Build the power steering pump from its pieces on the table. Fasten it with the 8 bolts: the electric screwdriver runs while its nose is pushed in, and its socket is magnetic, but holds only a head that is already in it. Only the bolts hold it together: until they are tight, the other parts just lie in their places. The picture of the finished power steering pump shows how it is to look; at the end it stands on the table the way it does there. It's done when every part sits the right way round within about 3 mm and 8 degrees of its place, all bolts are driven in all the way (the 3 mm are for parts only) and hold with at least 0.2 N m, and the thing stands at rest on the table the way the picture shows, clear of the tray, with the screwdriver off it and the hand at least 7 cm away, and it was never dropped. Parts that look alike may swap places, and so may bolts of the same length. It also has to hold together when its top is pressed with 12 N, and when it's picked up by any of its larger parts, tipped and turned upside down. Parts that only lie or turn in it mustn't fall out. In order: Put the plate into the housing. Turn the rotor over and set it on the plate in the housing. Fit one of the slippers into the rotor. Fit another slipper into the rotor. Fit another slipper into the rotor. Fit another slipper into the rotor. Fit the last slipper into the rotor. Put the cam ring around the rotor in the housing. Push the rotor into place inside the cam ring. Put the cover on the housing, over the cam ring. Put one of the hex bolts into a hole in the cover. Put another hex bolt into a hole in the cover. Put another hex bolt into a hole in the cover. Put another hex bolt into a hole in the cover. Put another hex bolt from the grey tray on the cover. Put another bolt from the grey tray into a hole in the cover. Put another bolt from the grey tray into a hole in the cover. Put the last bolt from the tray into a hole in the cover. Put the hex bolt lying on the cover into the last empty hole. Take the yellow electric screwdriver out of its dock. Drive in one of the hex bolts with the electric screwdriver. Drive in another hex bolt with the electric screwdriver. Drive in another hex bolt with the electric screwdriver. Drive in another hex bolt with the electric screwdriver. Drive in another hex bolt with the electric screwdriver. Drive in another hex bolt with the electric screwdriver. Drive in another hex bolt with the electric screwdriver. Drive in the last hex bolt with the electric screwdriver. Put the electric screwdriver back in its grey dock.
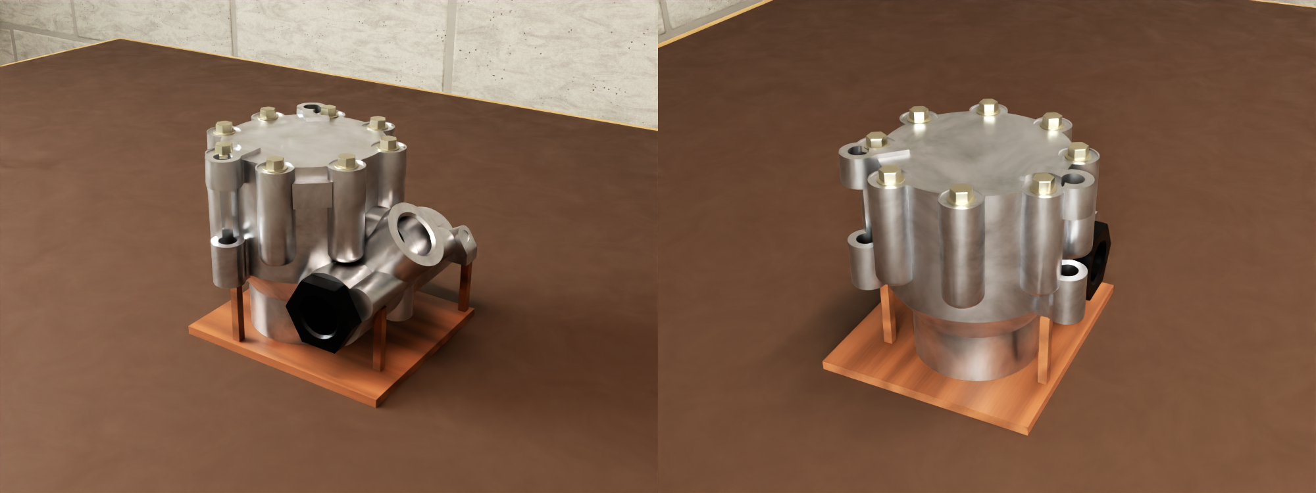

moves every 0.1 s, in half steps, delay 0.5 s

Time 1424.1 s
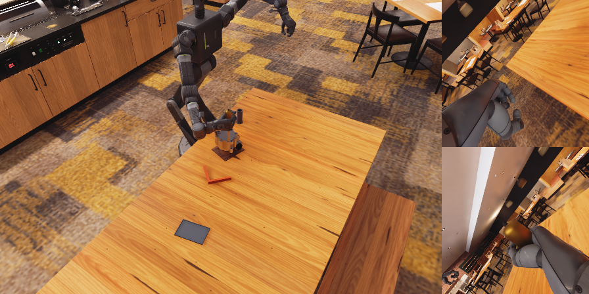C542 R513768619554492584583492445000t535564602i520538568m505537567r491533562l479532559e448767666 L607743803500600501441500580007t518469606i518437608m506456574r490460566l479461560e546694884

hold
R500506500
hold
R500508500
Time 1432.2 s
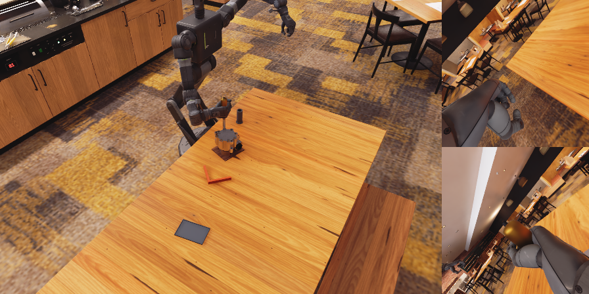C542 R508768647555493583583492445000t535564602i520538568m505537568r491533563l478532559e446791693 L607743804500600501441500581007t518469606i518437608m506456574r490460566l479461560e546694884

hold
Ri501506488
R504506500m500508489
hold
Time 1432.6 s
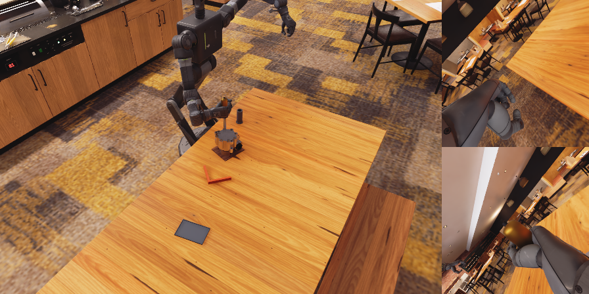C542 R508768646554493584583490445000t535564602i520538568m505537568r491533562l478532559e446791693 L607743803500600501441500580007t518469606i518437608m506456574r490460566l479461560e546694884

hold
hold
hold
hold
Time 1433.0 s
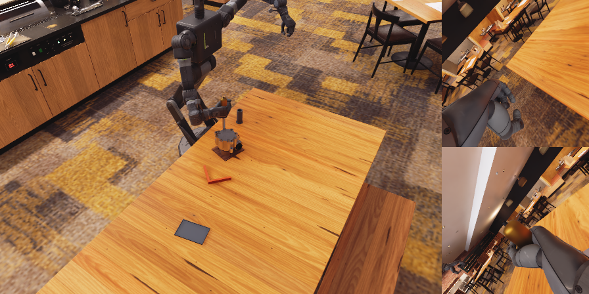C542 R508768647555493583583492445000t535564602i520538568m505537568r491533563l479532559e446791694 L607743804500600501441500580007t518469606i518437608m506456574r490460566l479461560e546694884

Re448502494
R500504502
R502500502504500500500l499509489
R502492498500500498500
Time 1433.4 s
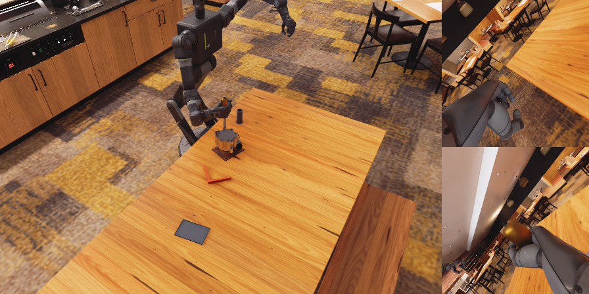C542 R508768646554493584583490445000t535564602i520538568m506537567r491533562l479532559e446791693 L607743803500600501441500581007t518469606i518437608m506456574r490460566l479461560e546694884

R502488496500500500500
R500482498m499509490
R500476500502500500500
R500478502
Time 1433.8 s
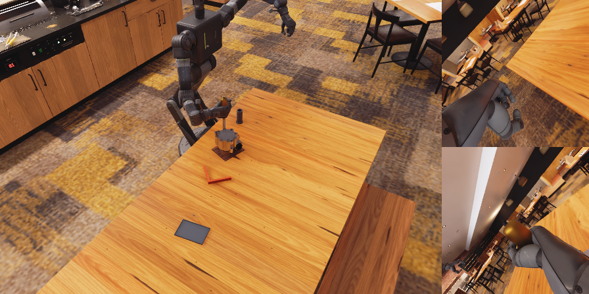C542 R507768647554493584583492445000t535564602i520538568m506537567r491533563l479532559e439791692 L606743804500600501441500580007t518469606i518437608m506456574r490460566l479461560e546694884

hold
hold
R498498500
hold
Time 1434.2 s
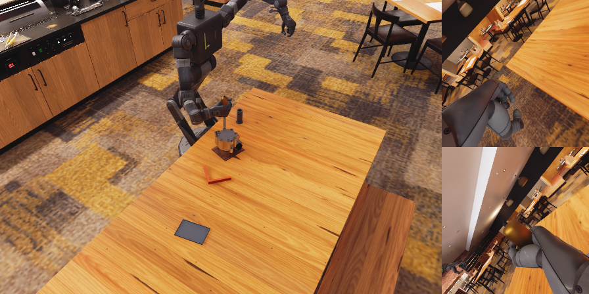C542 R508765647554493584583492445000t535564602i520538568m505537568r491533563l478532559e439791691 L607743803500600501441499580007t518469606i518437608m506456574r490460566l479461560e546694884

hold
Rl500509488
hold
hold
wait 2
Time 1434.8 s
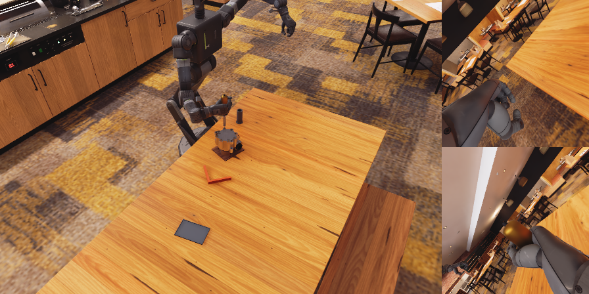C542 R508764647554492584583492445000t535564602i520538568m505537568r491533563l478532559e439791691 L607743803500600501441500580007t518469606i518437608m506456574r490460566l479461560e546694884

hold
hold
hold
hold
Ri500507489
hold
hold
hold
hold
Rl499508488
hold
hold
hold
hold
hold
Rl500509488
hold
hold
hold
hold
hold
Ri501506488
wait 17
Rm500508489
hold
hold
hold
hold
hold
hold
Rm499509489
Rl500509487
hold
hold
hold
Rm499509490
hold
Rl500509488
hold
hold
hold
hold
hold
hold
hold
hold
hold
Rm500509490
hold
hold
hold
hold
Rl499509488
hold
Rr499511491
Ri500507489
hold
Rl500509488
hold
hold
hold
hold
Rr499511492
Ri501506489
hold
hold
hold
hold
hold
Rm499509489
hold
hold
R500502500r498511492
R498510500
R498516498498500500500
R498516498
R498510498
R498506500
R498504500
